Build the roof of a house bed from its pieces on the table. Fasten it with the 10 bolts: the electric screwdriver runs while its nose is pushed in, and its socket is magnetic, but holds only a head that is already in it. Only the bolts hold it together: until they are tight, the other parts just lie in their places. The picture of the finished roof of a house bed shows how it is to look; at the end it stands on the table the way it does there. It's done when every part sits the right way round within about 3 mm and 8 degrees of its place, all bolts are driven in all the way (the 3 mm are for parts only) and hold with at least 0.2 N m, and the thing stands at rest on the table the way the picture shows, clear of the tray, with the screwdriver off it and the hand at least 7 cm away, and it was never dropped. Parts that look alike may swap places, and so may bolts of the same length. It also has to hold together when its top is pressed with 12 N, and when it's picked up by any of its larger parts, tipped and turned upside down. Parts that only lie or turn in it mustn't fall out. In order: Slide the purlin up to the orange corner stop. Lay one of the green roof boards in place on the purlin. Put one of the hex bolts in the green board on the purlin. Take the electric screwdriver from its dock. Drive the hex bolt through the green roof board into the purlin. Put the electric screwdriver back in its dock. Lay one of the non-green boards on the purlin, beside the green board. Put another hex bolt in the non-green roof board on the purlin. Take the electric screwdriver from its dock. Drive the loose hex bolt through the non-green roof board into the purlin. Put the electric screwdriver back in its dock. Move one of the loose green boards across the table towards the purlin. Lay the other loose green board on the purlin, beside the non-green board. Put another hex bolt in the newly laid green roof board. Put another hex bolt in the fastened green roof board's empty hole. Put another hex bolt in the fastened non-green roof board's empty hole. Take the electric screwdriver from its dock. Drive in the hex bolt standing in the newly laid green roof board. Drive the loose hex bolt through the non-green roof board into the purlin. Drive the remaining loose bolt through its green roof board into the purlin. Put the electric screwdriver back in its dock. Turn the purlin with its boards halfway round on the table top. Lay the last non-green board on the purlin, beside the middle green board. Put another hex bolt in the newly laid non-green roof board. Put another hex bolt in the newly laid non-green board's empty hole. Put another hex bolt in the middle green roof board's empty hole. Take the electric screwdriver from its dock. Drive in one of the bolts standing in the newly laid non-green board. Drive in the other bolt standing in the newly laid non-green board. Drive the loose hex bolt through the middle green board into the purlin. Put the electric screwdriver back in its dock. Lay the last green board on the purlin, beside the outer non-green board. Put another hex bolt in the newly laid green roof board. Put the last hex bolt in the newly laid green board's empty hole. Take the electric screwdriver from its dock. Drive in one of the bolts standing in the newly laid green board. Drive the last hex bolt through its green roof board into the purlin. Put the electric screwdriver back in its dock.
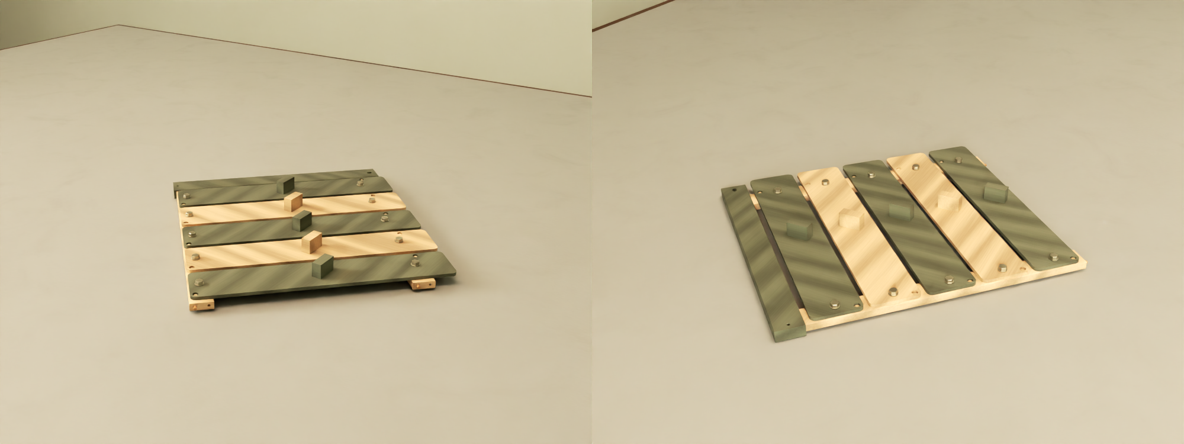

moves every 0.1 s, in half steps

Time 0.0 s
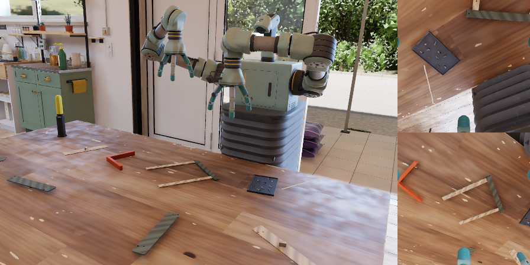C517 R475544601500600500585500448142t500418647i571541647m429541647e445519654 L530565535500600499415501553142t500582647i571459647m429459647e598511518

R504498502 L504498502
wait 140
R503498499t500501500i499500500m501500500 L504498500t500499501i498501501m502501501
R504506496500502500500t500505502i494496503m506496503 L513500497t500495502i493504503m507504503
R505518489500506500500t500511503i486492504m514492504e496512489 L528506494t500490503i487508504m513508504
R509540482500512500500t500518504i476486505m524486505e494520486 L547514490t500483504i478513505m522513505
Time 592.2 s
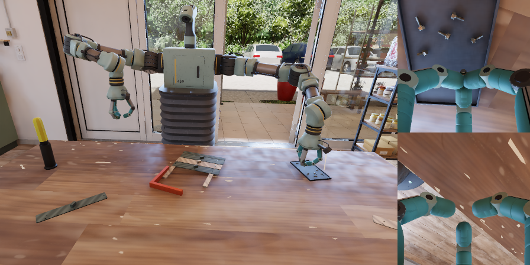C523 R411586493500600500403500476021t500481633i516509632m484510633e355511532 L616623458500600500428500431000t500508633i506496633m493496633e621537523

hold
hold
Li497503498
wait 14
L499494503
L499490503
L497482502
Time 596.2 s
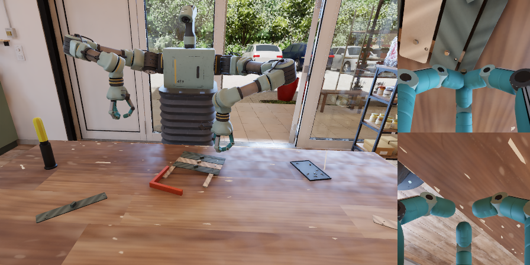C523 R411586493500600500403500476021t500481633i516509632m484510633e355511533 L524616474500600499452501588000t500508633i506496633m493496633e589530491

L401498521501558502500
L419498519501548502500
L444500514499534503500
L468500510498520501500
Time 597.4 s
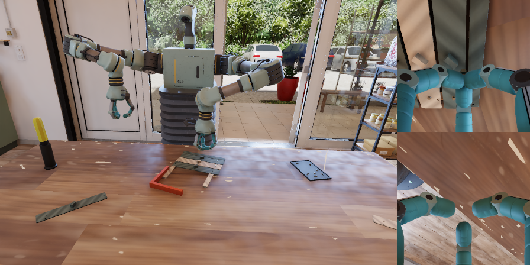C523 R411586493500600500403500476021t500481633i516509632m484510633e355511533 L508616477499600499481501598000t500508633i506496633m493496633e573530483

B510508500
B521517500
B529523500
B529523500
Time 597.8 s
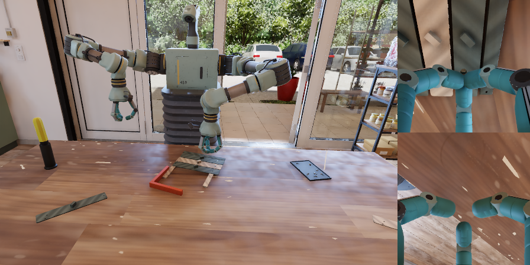C523 R418586483500600500403500476021t500481633i516509632m484510633e361511524 L515616467499600499481501598000t500508633i506496633m493496633e579530476

B521517500
hold
hold
hold
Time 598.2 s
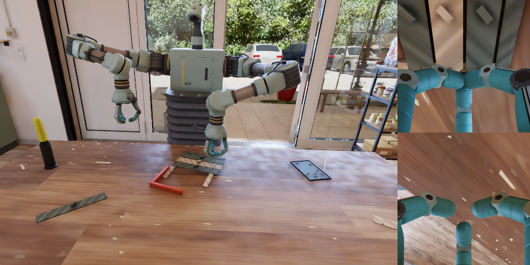C523 R422586479500600500403500476021t500481633i516509632m484510633e364511520 L519616463499600499481500598000t500508633i506496633m493496633e583529470

hold
hold
hold
hold
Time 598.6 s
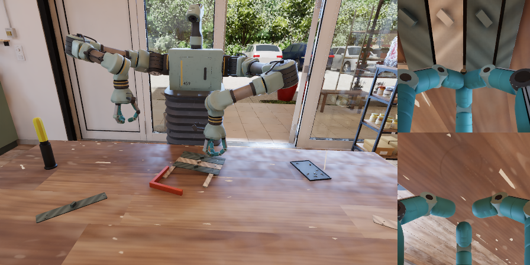C523 R421586479500600500403500476021t500481633i516509632m484510633e364511519 L518617463499600499481501598000t500508633i506496633m493496633e582530470

hold
hold
hold
hold
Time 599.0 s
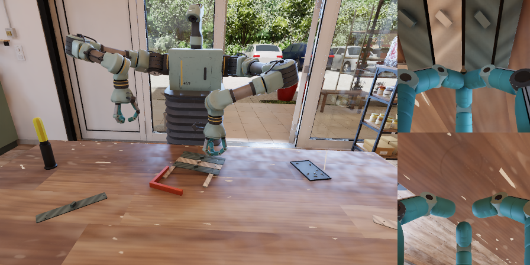C523 R420586480500600500403500476021t500481633i516509632m484510633e364511520 L518616464499600499481501598000t500508633i506496633m493496633e582530470

hold
hold
hold
hold
hold
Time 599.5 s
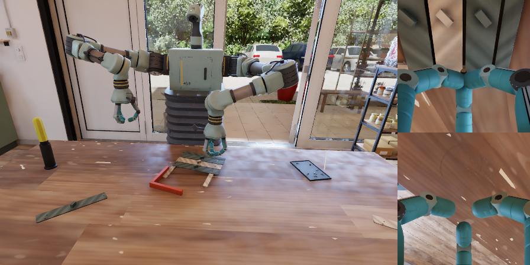C523 R421586480500600500403500476021t500481633i516509632m484510633e364511519 L518616464499600499481501598000t500508633i506496633m493496633e582530470

hold
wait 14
L501502502
L501510502
L501520502
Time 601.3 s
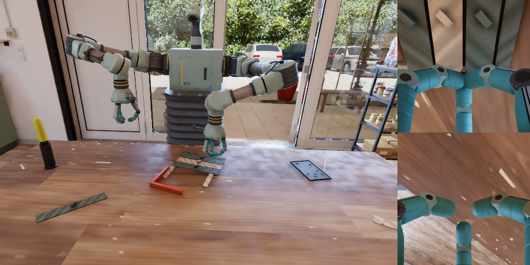C523 R421586480500600500403500476021t500481633i516509632m484510633e364511519 L518617464499600499481501598000t500508633i506496633m493496633e582530470

L503528501500502500500
L503532501
L503530501
L501524502500500500500
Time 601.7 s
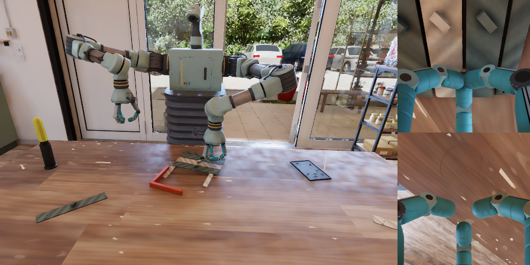C523 R421586480500600500403500476021t500481633i516509632m484510633e364511519 L518623464499600499482501598000t500508633i506496633m493496633e581534470

L501512502
hold
L501500502
hold
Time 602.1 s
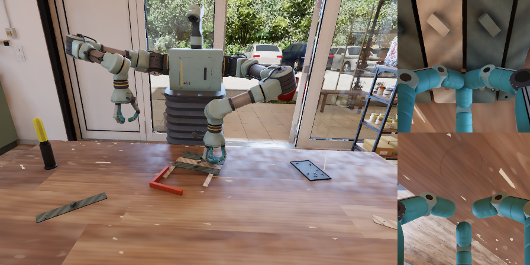C523 R421586480500600500403500476021t500481633i516509632m484510633e364511519 L518625464499600499482501598000t500508633i506496633m493496633e581536469

hold
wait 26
L501500502
L501502502
L501504502
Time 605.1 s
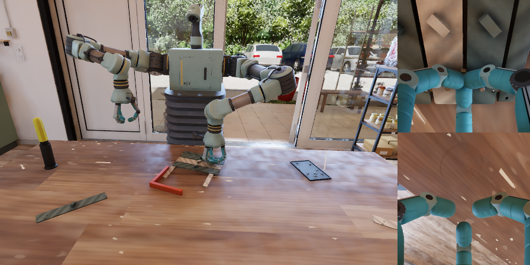C523 R421586480500600500403500476021t500481633i516509632m484510633e364511519 L518625464499600499482501598000t500508633i506496633m493496633e581536469

L501504502
hold
L503502501t500498499i499501499m502501499
Lt500499500i499500500m501500500
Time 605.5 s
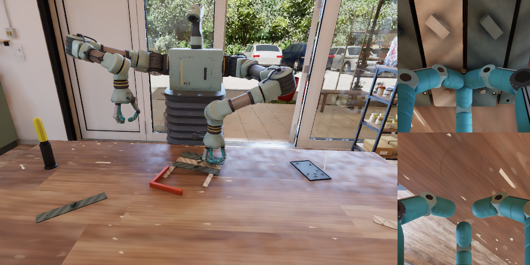C523 R421586480500600500403500476021t500481633i516509632m484510633e364511519 L518626464499600499482501598000t500508633i506496633m493496633e581537469

Lt500502500i501499500m499499500
Lt500503500i503499500m498499500
hold
L502498503
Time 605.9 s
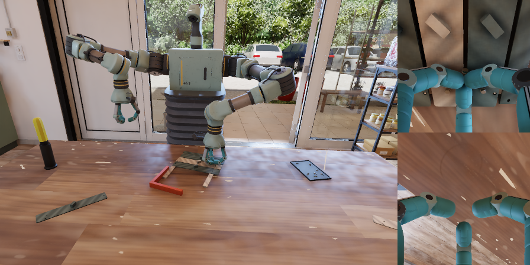C523 R421586480500600500403500476021t500481633i516509632m484510633e364511519 L518626463499600499482501598003t500510633i508496633m492495633e581537469

Li501499501
Lt500502501i501499501
L501498504i501499501
L502498506
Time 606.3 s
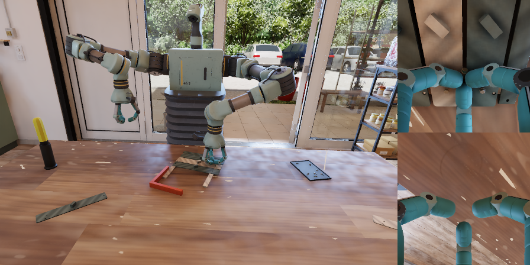C523 R421586480500600500403500476021t500481633i516509632m484510633e364511519 L518626464499600499482501598005t500511633i509495633m491495633e581537469

hold
L503498505
L503498505
L503498505
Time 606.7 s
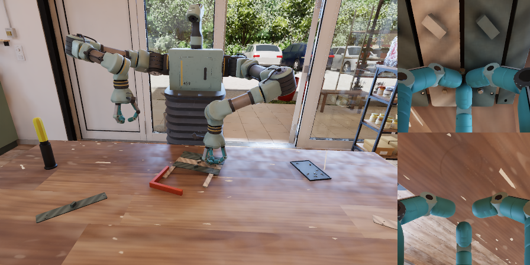C523 R421586480500600500403500476021t500481633i516509632m484510633e364511519 L518626464499600499482501598006t500511633i509494634m491495633e581537470

Lt500504500i504498500m497498500
hold
Lt500503499i504498499
Lt500500499i501500499
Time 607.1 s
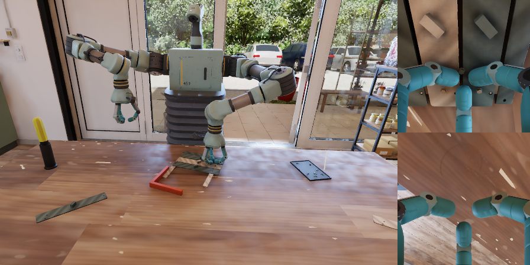C523 R421586480500600500403500476021t500481633i516509632m484510633e364511519 L518626465499600499482501598013t500515633i513492633m488493633e581537470

Lt500501500i501500500m498499500
L501494502
L502490499
L501482497
L501476497
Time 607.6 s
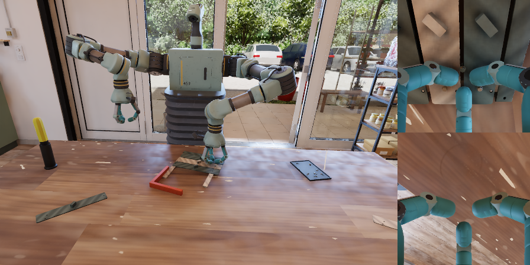C523 R421586480500600500403500476021t500481633i516509632m484510633e364511519 L518625464499600499482501598015t500516633i513493633m487492633e581536470

L499472498
L500476500
hold
hold
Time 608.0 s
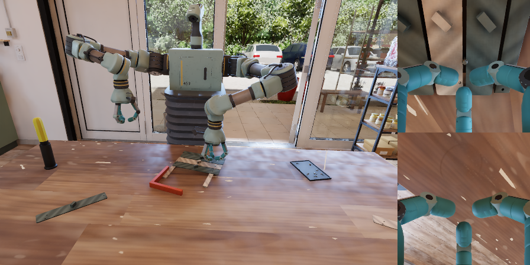C523 R421586480500600500403500476021t500481633i516509632m484510633e364511519 L518621464499600499482501598015t500516633i513493633m487492633e581533470

hold
hold
hold
hold
L501496502
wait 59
L504492502
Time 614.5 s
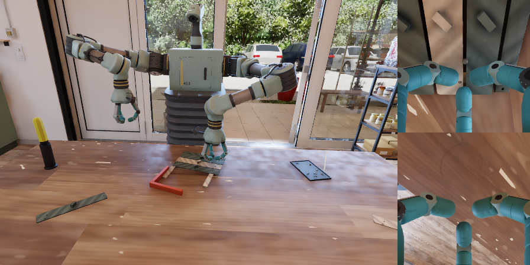C523 R421586480500600500403500476021t500481633i516509632m484510633e364511519 L518621464499600499482501598015t500516633i513493633m487492633e581533470

L510484500499500498500
L524476500
L543476500501498497500
L569478499499498496500
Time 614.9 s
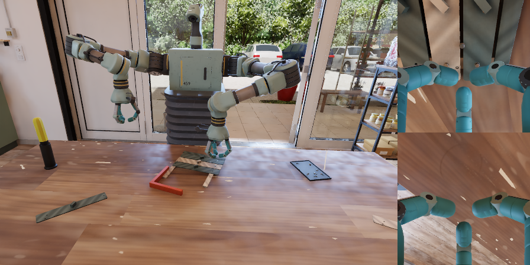C523 R421586480500600500403500476021t500481633i516509632m484510633e364511519 L523617463501600499481501598015t500516633i513493633m487492633e585530471

L590484497498498494500
L605490494498498494500
L609496493498496494500
L612498494497496492500
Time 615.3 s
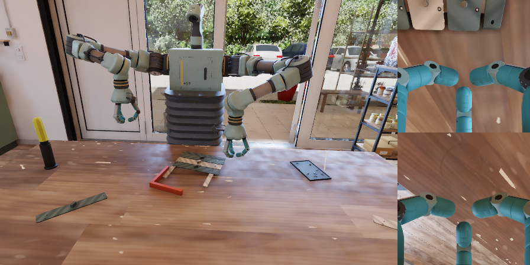C523 R421586480500600500403500476021t500481633i516509632m484510633e364511519 L542616462504600498479503598015t500516633i513493633m487492633e598526478

L612498494499498491500
L612498494499498491500
L612496494499498491500
L610494495497496492500e564502558
